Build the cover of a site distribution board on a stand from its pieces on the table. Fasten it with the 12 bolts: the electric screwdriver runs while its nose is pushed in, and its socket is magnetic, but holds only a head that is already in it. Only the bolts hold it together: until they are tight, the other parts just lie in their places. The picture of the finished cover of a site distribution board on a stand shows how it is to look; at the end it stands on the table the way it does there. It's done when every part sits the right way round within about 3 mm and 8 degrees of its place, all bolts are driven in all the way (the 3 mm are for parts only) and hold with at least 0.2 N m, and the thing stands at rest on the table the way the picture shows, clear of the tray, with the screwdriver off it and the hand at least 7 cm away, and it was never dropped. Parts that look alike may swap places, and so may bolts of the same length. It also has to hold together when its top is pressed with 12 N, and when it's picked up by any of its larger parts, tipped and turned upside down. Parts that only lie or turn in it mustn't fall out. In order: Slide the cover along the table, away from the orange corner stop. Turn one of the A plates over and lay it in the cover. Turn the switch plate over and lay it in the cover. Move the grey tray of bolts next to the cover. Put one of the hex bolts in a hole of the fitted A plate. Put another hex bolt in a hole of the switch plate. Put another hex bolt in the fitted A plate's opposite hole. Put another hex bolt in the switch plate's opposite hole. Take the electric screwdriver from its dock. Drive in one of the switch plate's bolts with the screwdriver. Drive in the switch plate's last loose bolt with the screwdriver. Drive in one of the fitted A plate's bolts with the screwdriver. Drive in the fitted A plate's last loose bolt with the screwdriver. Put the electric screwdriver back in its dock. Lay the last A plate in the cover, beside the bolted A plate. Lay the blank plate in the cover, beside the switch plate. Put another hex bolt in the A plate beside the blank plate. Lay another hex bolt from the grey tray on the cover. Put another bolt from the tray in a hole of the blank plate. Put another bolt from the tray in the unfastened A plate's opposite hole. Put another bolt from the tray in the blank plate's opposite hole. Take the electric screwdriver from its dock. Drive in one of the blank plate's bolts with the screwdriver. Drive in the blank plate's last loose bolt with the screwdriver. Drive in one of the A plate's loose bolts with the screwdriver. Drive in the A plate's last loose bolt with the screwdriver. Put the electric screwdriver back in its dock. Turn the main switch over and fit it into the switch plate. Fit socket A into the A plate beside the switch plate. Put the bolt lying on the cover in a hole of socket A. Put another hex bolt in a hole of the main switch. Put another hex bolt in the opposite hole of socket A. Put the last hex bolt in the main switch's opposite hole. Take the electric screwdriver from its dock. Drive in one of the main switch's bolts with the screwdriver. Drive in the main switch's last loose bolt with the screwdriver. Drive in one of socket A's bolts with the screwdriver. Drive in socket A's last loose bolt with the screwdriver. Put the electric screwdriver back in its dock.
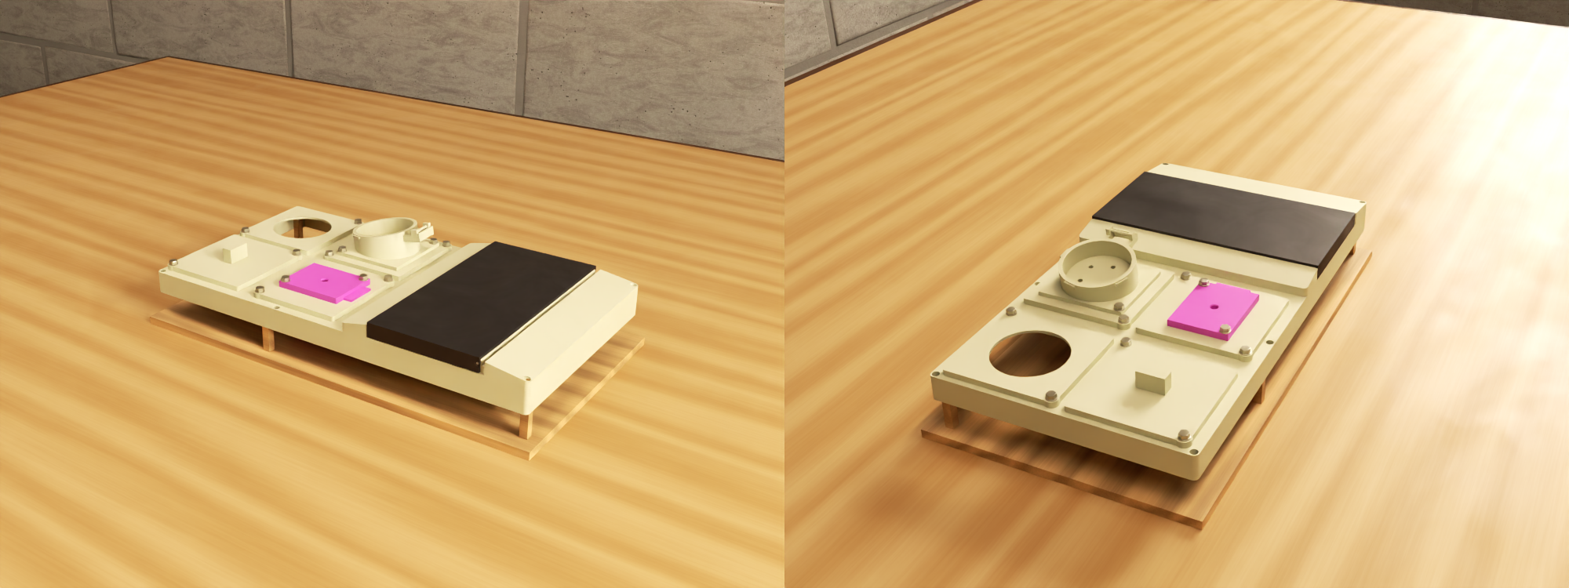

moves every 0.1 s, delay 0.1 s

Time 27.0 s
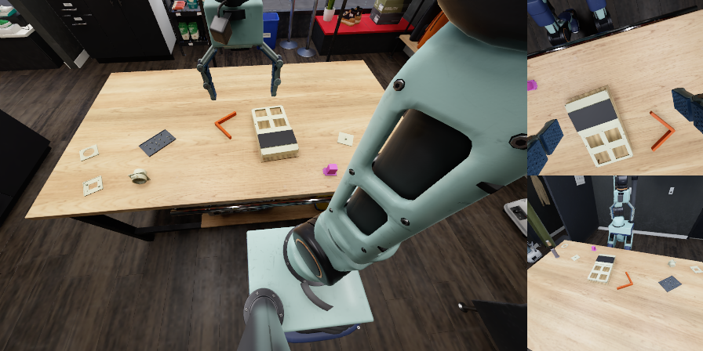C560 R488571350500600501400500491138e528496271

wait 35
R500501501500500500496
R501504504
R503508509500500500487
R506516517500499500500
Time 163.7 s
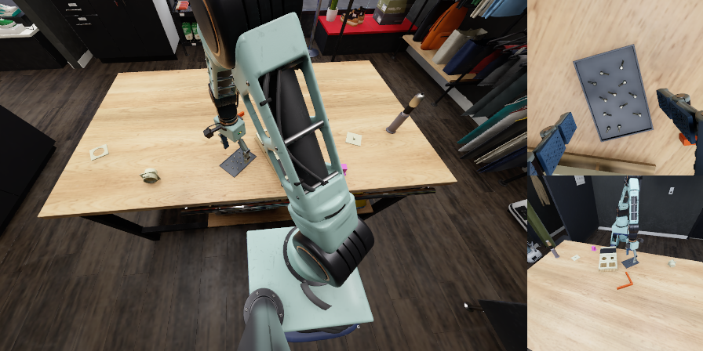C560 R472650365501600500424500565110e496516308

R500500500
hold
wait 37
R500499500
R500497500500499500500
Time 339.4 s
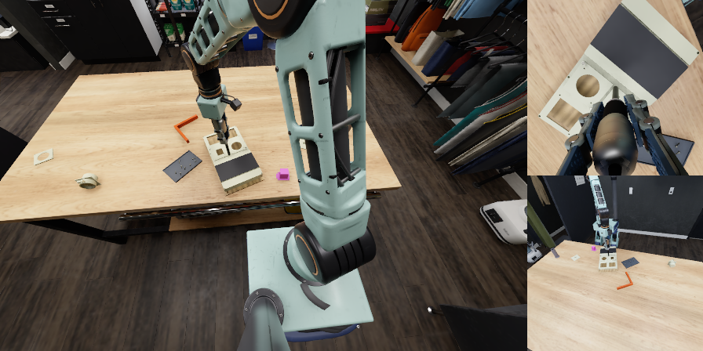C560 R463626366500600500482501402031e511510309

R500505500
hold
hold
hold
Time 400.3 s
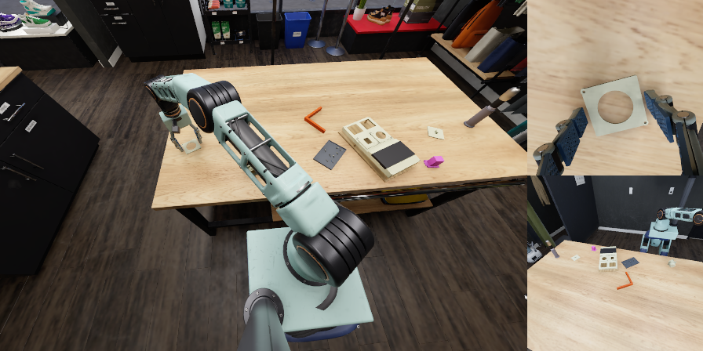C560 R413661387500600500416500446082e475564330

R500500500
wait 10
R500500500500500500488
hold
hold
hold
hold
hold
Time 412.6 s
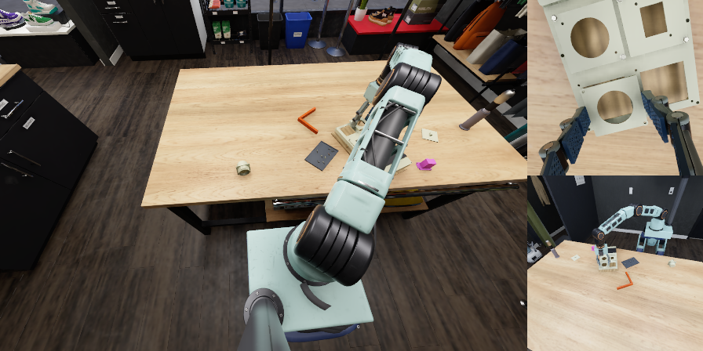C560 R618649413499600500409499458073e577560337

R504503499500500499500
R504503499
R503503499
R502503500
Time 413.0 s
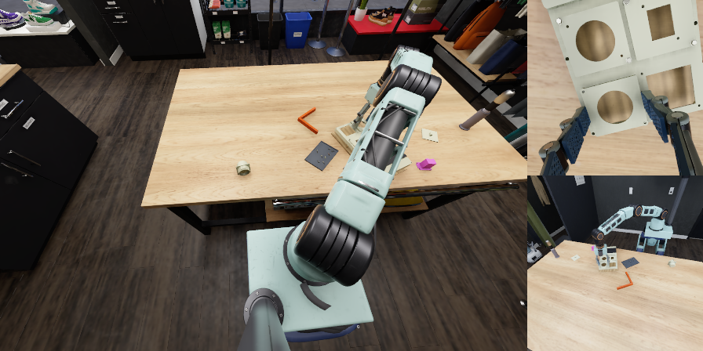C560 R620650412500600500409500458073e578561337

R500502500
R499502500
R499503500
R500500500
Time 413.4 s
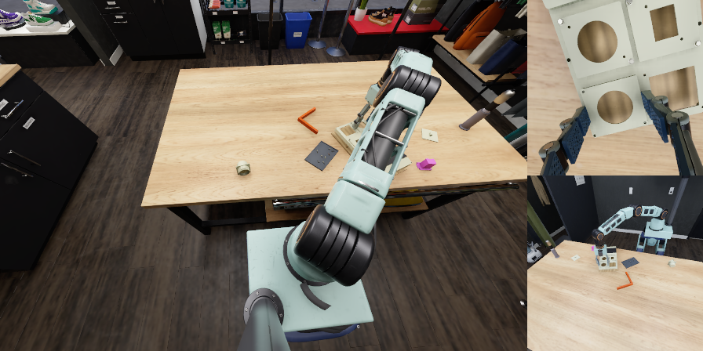C560 R620651412500600500409500458073e578561337

hold
hold
hold
hold
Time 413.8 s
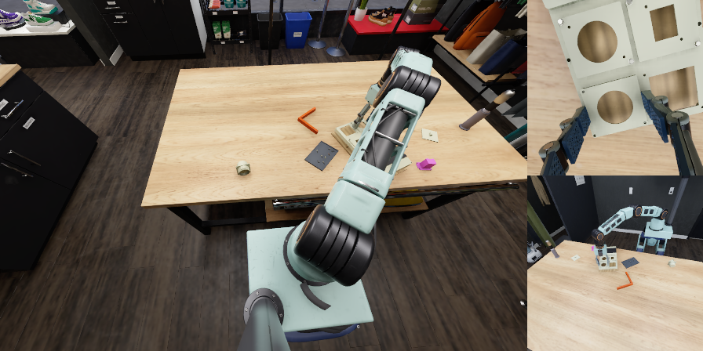C560 R620651412500600500409500458073e578561337

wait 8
R499500500
R499499500499501500500
hold
R500501500
R500503499
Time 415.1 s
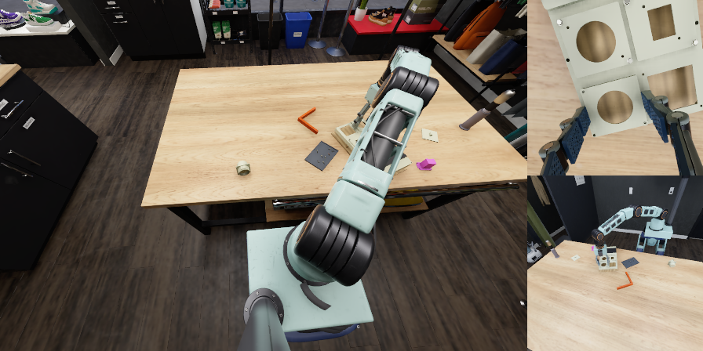C560 R620651412500600499409500459073e578562338

R500504499
hold
R500500500
hold
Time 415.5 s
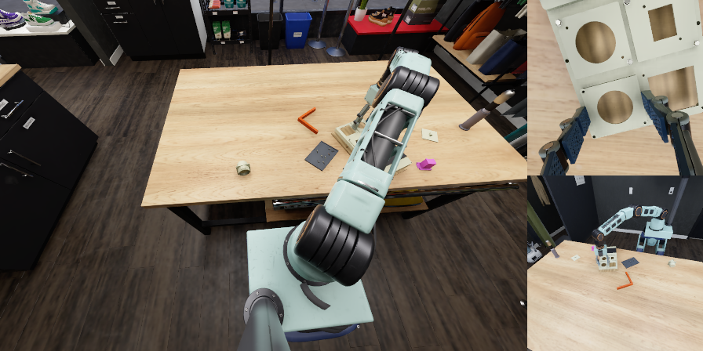C560 R620651412500600500409500459073e578562338

hold
R500500500
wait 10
R500500500500500500514
R500500500500500500507
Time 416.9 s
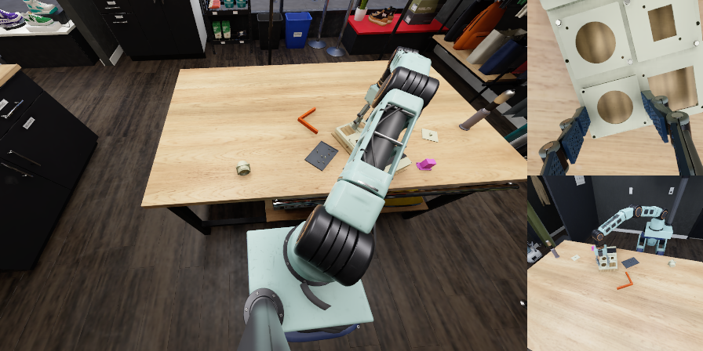C560 R620651412500600499409500459073e578562338

hold
hold
R500497500
R501491500
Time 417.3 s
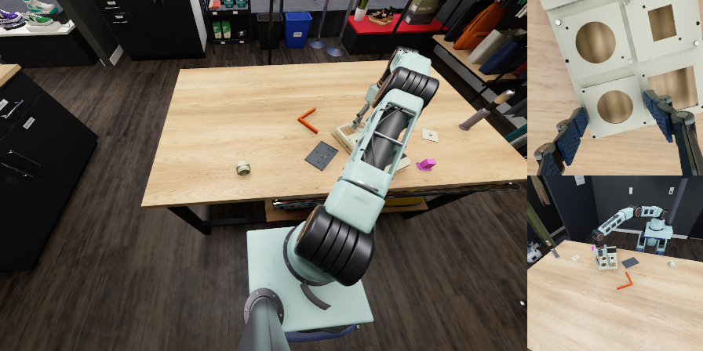C560 R620651412500600499409500459080e578562338

R501485499
R500483499
R500486500
R500492500
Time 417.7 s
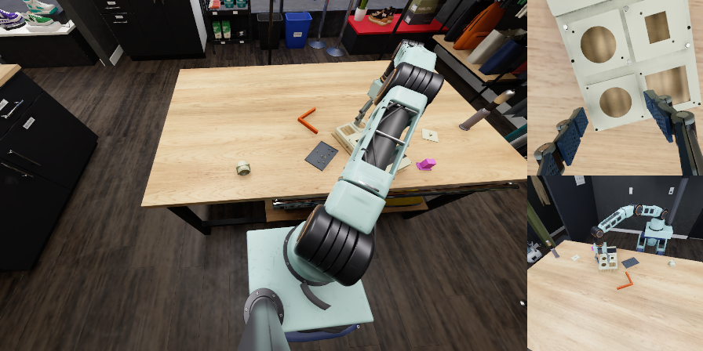C560 R620645412500600500409500459080e578559337

hold
hold
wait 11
R500499500
R499497500
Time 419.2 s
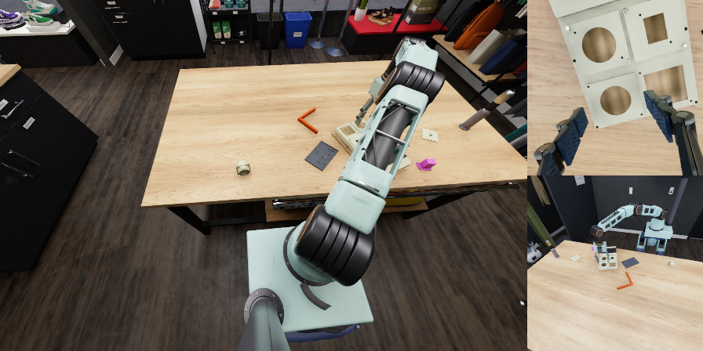C560 R620644411500600499409500459080e578559337

R498494498500498500493
R496492492500494500500
R493490483500490500481
R489491474500484500500
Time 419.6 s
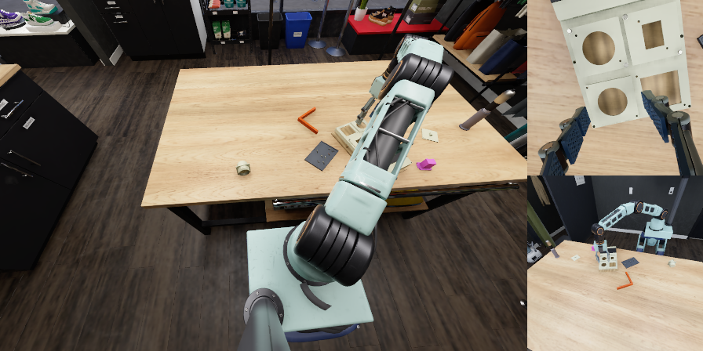C560 R619641409500600499412500453070e577555335

R486493468500480500481
R484494464500477500500
R483495464500477501486
R482496463500476501500
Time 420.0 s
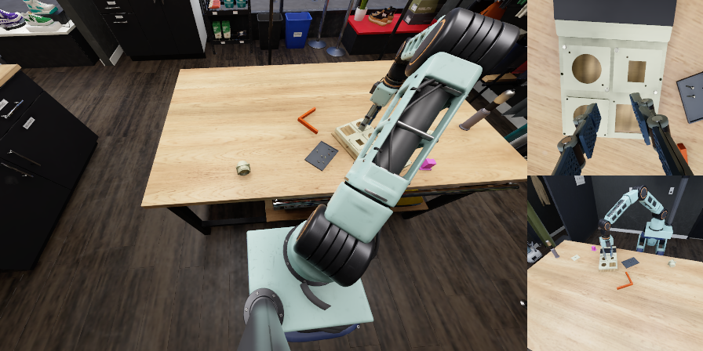C560 R614639397501600500427501432044e575535325

R484497464500478501500
R486498467499480501500
R489498472499482501500
R493499482499488501500
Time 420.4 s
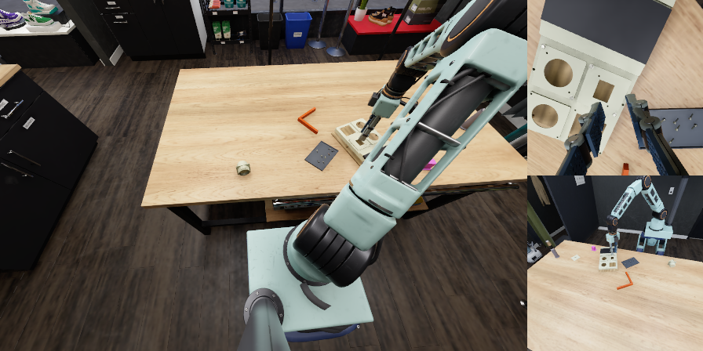C560 R606637380500600501457501410033e573522313

R496499489499493500503
R498500496499497500503
R499500499500500500494
hold
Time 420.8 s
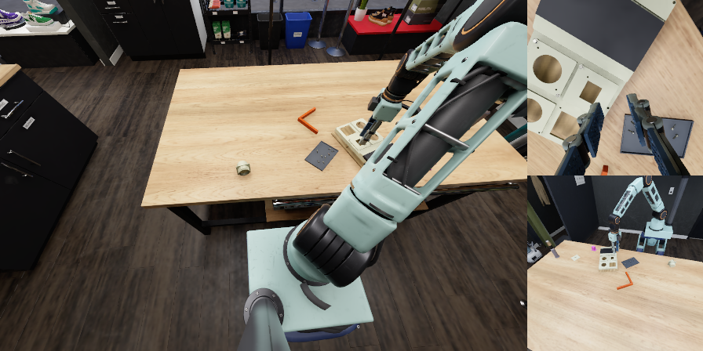C560 R605637376500600500466500406036e573519309

hold
R501500501500500501505
hold
R500500500
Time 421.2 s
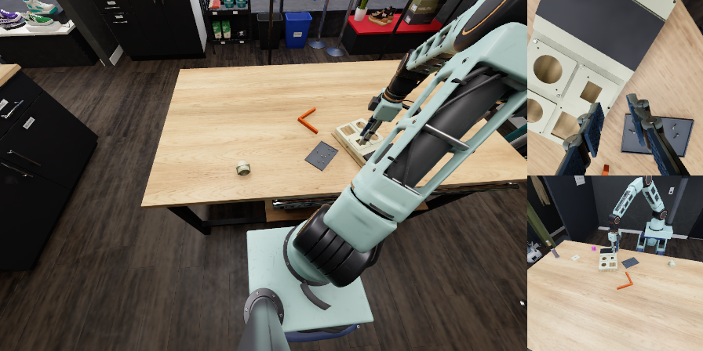C560 R605637376499600501465500406030e573519309

hold
hold
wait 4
B500498500
B500495500
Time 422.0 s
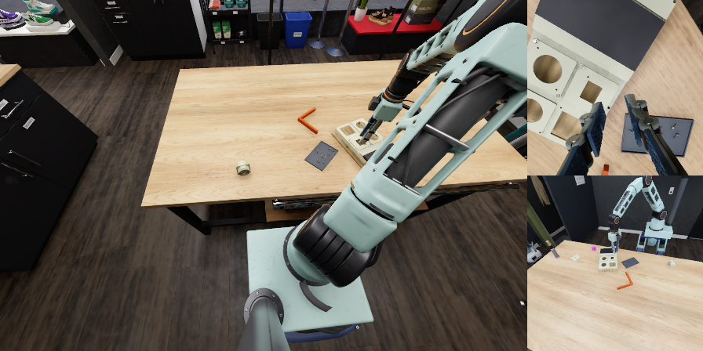C560 R605637376499600501465500406030e573519309

B500491500
B500488500
B500484500
B500481500
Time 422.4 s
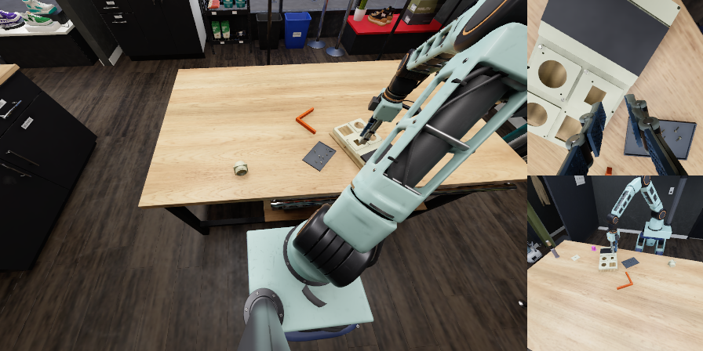C560 R605637376499600501465500406030e574519309

B500477500
B500475500
B500472500
B500470499
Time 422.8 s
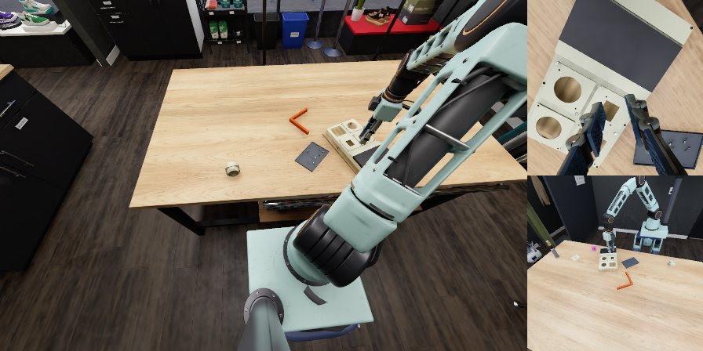C560 R605637376499600501465500406030e573519309

B500468499
B500465500
B500463500
B500462500
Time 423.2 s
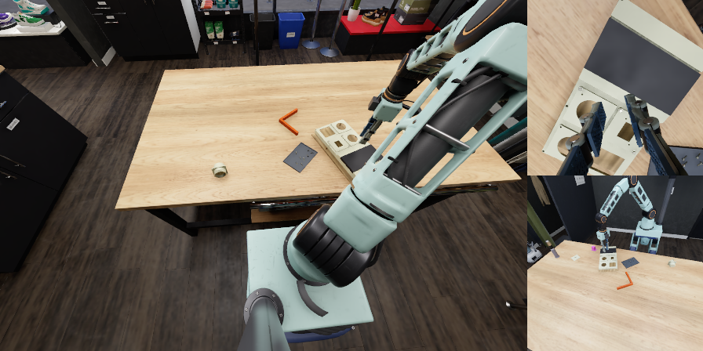C560 R605637376499600501465500406031e573519309

B500462500
B500462500
B500462499
B500462499
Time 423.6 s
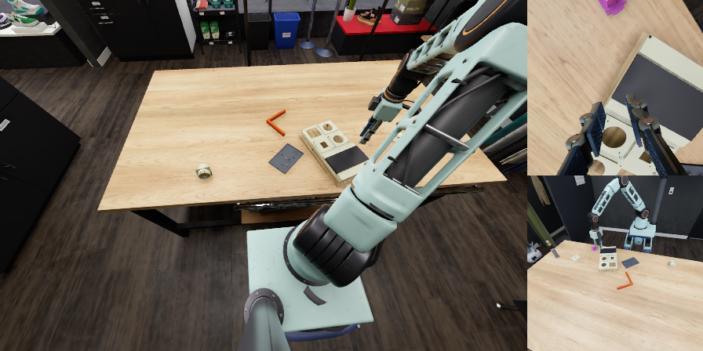C560 R605637376499600501465500406031e575519309

B500463500
B500464500
B500465500
B500466500
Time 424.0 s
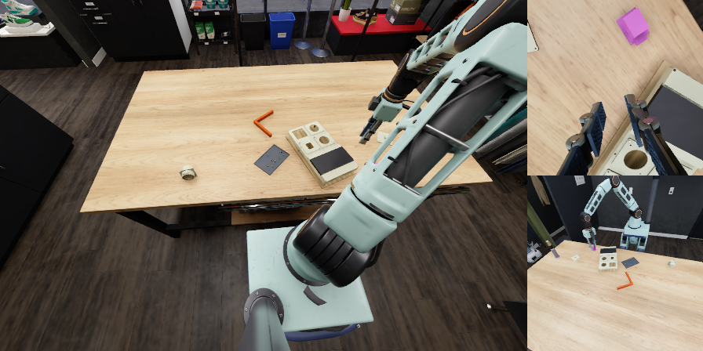C560 R605637376499600501465500406030e575519309

B500469500
B500472499
B500474499
B500476500
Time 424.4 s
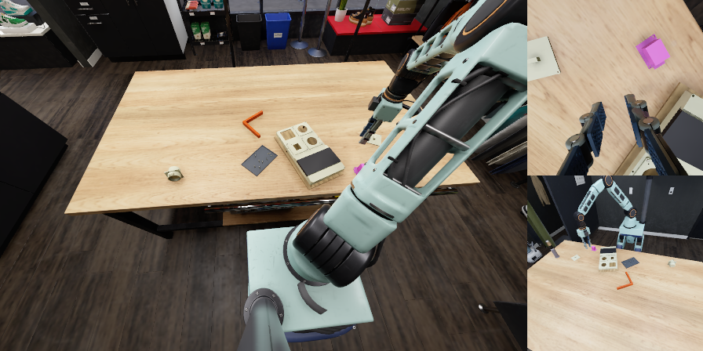C560 R605637376499600501465500406031e575519309

B500479500
B500483500
B500487500
B500490500
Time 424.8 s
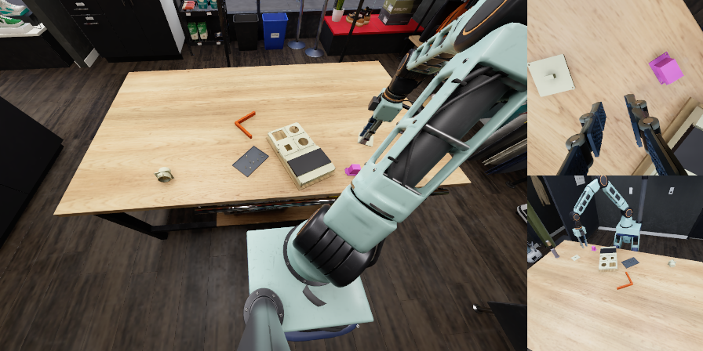C560 R605637376499600501465500406030e573519309

B500494500
B500497500
hold
hold
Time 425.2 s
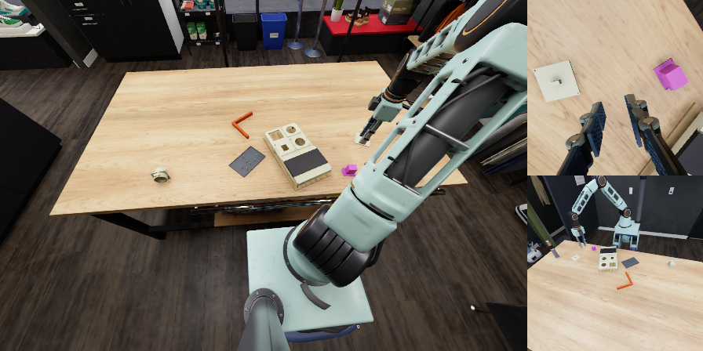C560 R605637376499600501465500406030e573519309

hold
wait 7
R500500501
R503502504
R506505509
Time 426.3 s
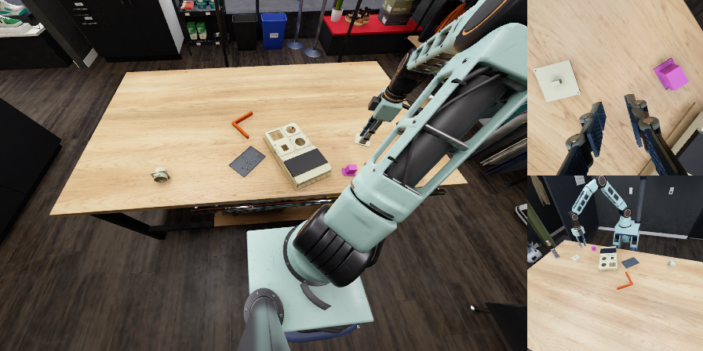C560 R605637376499600501465500406030e573519309

R512509518
R516513527
R520516533
R521517535
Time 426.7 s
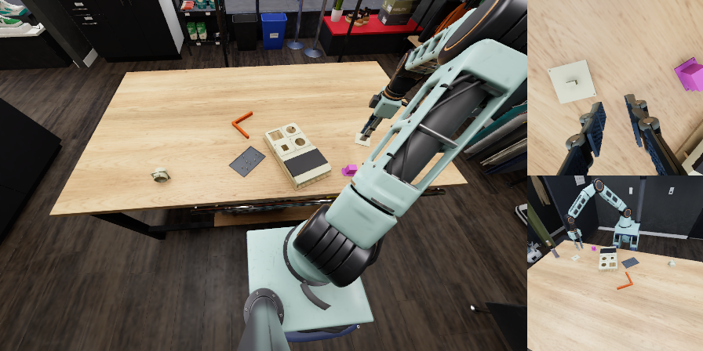C560 R610641385498600500465500406030e577526315

R521516533500499499500
R519515530
R515511521
R509506512
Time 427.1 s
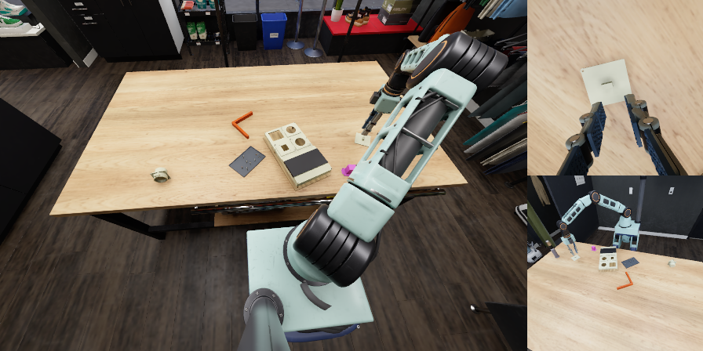C560 R619648398499600499466499406030e582543326

R504502506
hold
hold
hold
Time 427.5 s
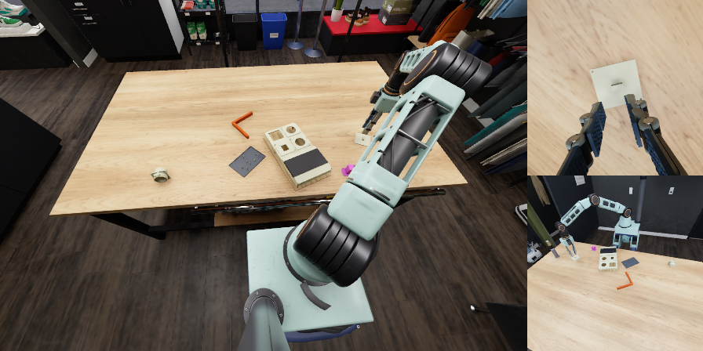C560 R620649401499600500466500406030e583548328

hold
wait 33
R501502499
R502506498500501500500
R504511496
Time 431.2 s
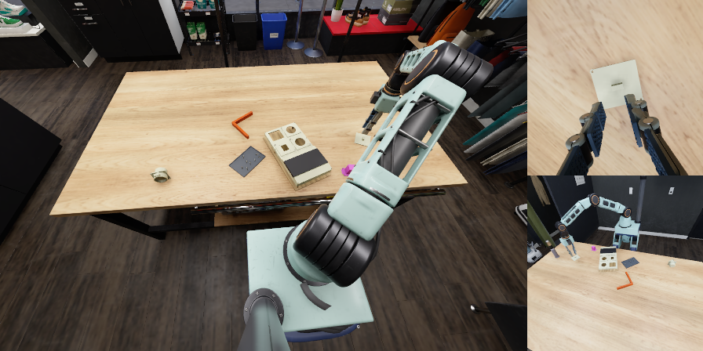C560 R621649401499600500466500406030e583548328

R505515495500502500500
R506516494501502500503
R505515495501502500503
R504511497500501500494
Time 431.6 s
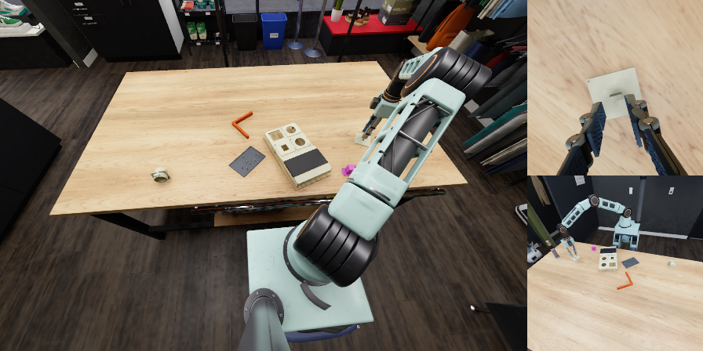C560 R623655399499600500464500407032e584549328

R501509499
R500507500500500500496
R500505500
hold
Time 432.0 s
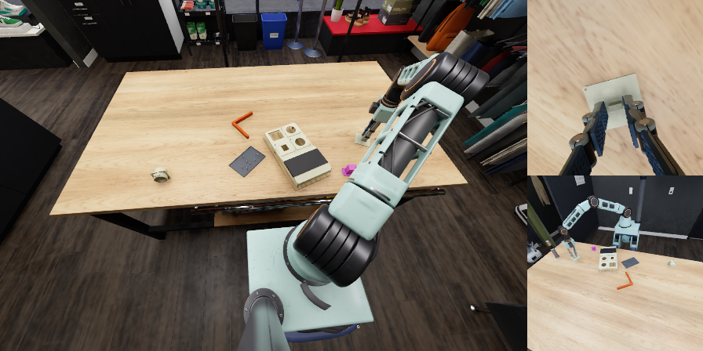C560 R623659398499600500463500407024e585552328

hold
R500500500
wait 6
R499501499500500500489
hold
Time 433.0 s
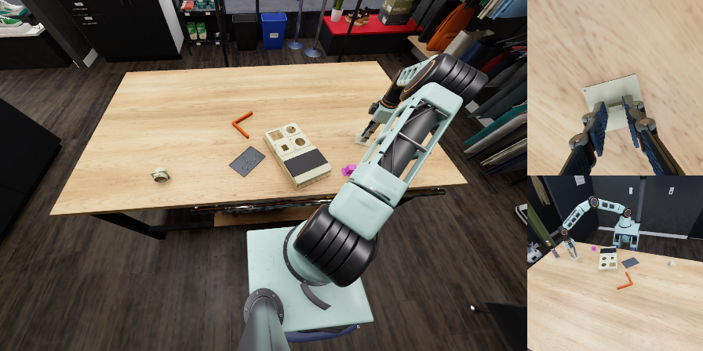C560 R624660398499600501463500407025e585552328

hold
hold
hold
R500500500500500500496
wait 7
R500499500
R500496500
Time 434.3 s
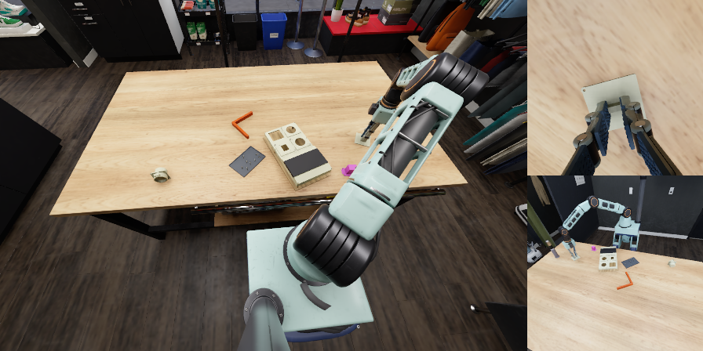C560 R623660398499600501463500407017e585552328

R500491500
R499483500
R494478500500501500500
R485475500500503500500
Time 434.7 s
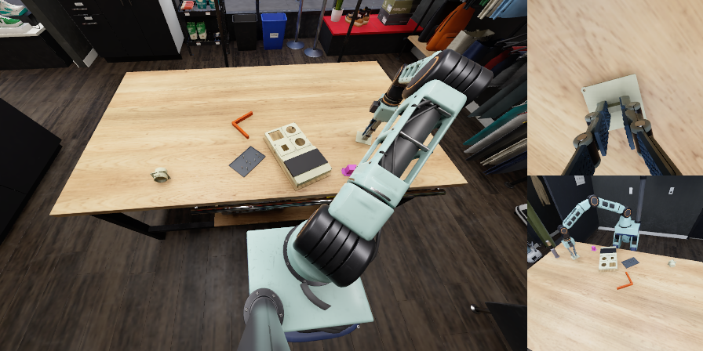C560 R623656398499600501463500407017e585549327

R474476499500506500500
R464478499499508500500
R458481500499508501500
R456485499499509501500
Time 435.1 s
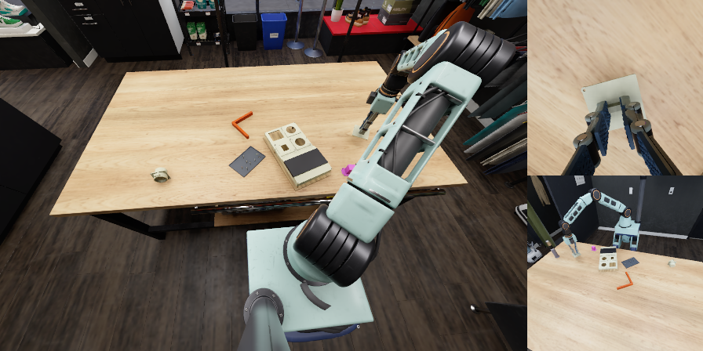C560 R612646397500600501455501411017e578538325

R455489498500509501500
R453492499500509500500
R453496499500509500500
R453499498499510501500
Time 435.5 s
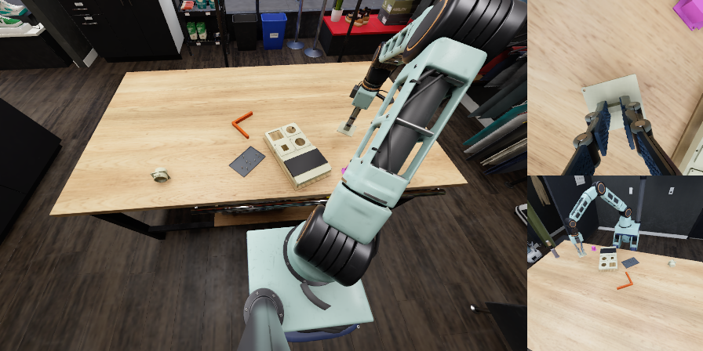C560 R595641397499600501445501416017e568528323

R455500497499510501500
R453500498500509500500
R454501499500509500500
R454501499500509501500
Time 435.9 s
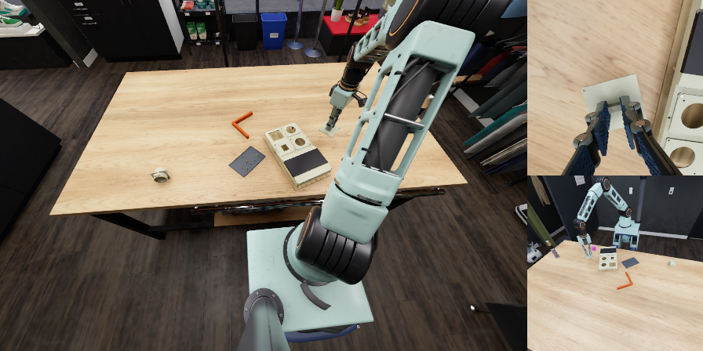C560 R573640396500600501432501426017e557522323

R454500500500509501500
R452499499500510500500
R452499498500510500500
R454500498500509500500
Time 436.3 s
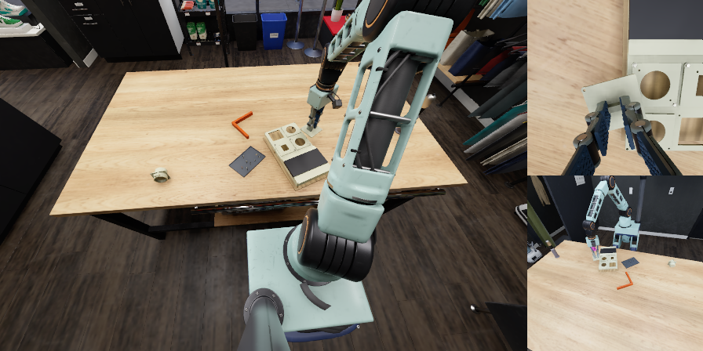C560 R555641396500600501424500436017e546519323

R454501499500509501500
R454501499500509501500
R456500499500509500500
R459501500500508500500
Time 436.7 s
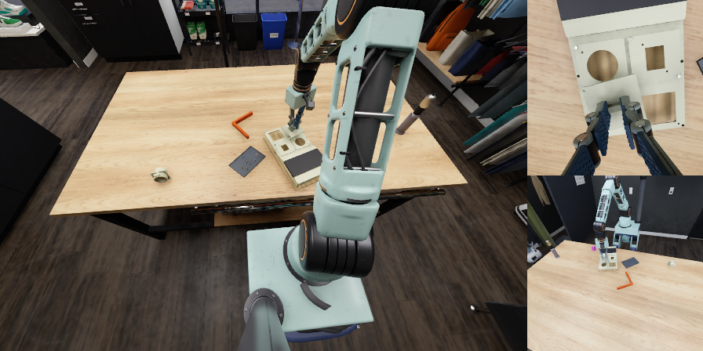C560 R532641395500600501414501449017e536518323

R467504500500506501500
R478510499500504501500
R489513500500502500500
R496511500
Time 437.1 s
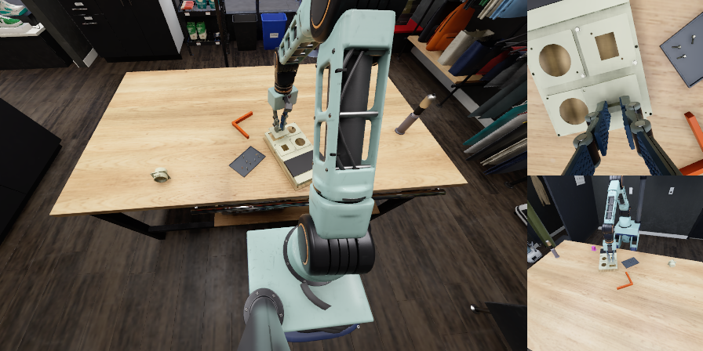C560 R517643395500600501410501457017e529519325

R499506500
R500503500
hold
hold
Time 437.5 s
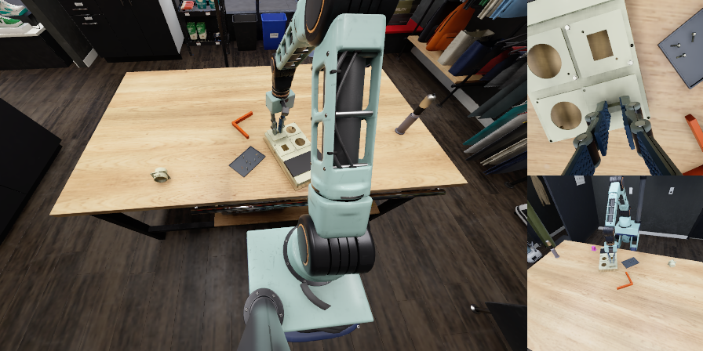C560 R516646395501600501409501458017e528521326

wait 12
R499502500
R499504501500501500500
R498505501
R498505501
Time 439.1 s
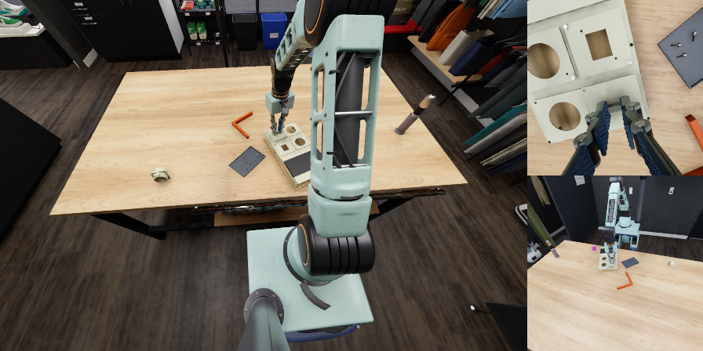C560 R516647395501600501409501458017e528521327

R499505501
R500505501
R500504501
R500503500
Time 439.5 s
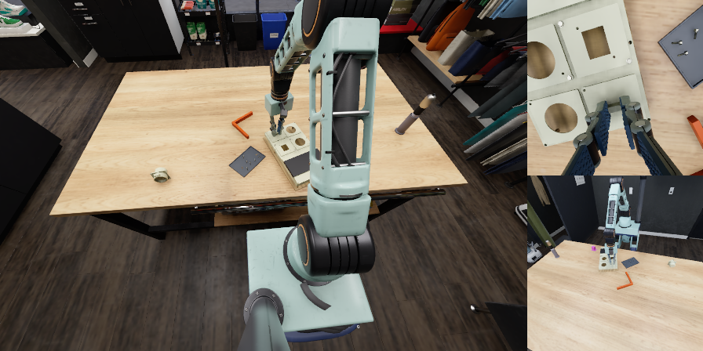C560 R515649395501600501409501459017e527523328

R500502500
R500500500
hold
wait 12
R500500500500500500515
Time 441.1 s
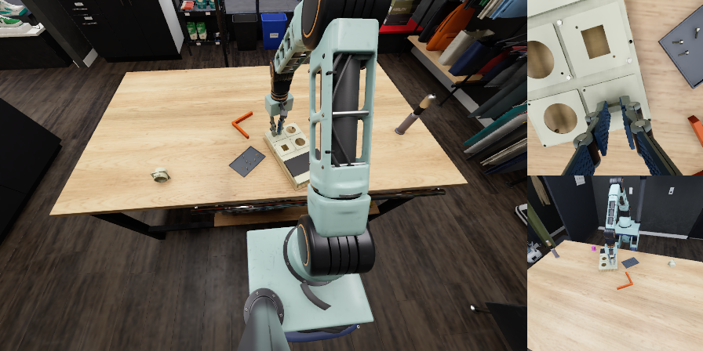C560 R515650395501600501409501459017e527523328

R500500500500500500507
hold
hold
hold
